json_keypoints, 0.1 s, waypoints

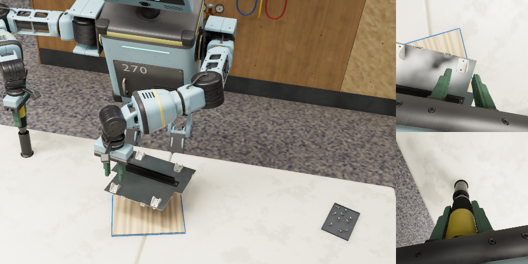R 329 -417 161, 0 0 -100, 100 -1 0, 35. L 562 3 194, 1 0 -100, -21 -98 0, 38. Base. Camera 1717 380 1291, -79 -9 -60, -16 98 7
{"right": {"points": [328.6, -416.4, 281.1, 301.1, -416.8, 161.1, 356.3, -417.1, 161.1]}, "left": {"points": [561.8, 3.2, 314.3, 556.5, -24.8, 194.2, 568.4, 31.7, 194.4]}, "base": [0.0, 0.0, 0.000]}

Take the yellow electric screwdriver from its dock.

{"right": {"points": [329.3, -416.8, 351.1, 306.0, -416.9, 231.2, 351.3, -417.0, 230.9]}, "left": {"points": [562.5, 4.1, 324.3, 556.5, -24.8, 204.5, 568.4, 31.7, 204.1]}, "base": [-0.4, 0.2, 0.000]}
